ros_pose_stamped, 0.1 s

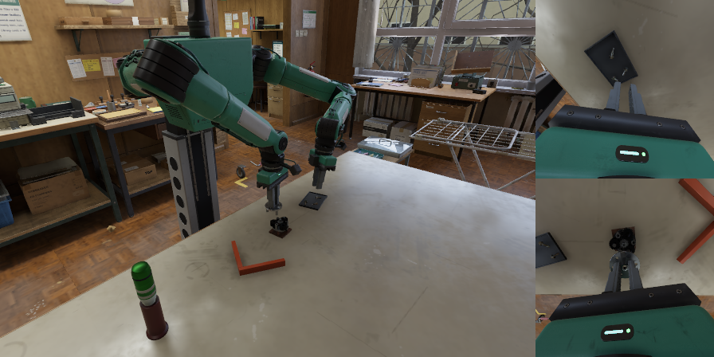R 452 -59 105, 0 2 -100, 17 -99 -1, 14. L 470 160 90, -4 -15 -99, 91 -40 2, 16. Base. Camera 1014 -663 602, -62 64 -45, 72 69 -2
right_pose: {position: {x: 0.4519, y: -0.0594, z: 0.1051}, orientation: {x: -0.996, y: -0.085, z: -0.002, w: 0.007}}
right_gripper: {position: 0.0142}
left_pose: {position: {x: 0.4696, y: 0.1597, z: 0.0899}, orientation: {x: 0.835, y: 0.544, z: -0.060, w: 0.052}}
left_gripper: {position: 0.0163}
base: {forward: 0.0000, left: 0.0000, turn_left: 0.000}

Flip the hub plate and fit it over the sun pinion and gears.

right_pose: {position: {x: 0.4510, y: -0.0581, z: 0.0949}, orientation: {x: -0.998, y: -0.062, z: -0.007, w: -0.007}}
right_gripper: {position: 0.0000}
left_pose: {position: {x: 0.4701, y: 0.1631, z: 0.0731}, orientation: {x: 0.877, y: 0.481, z: -0.014, w: 0.013}}
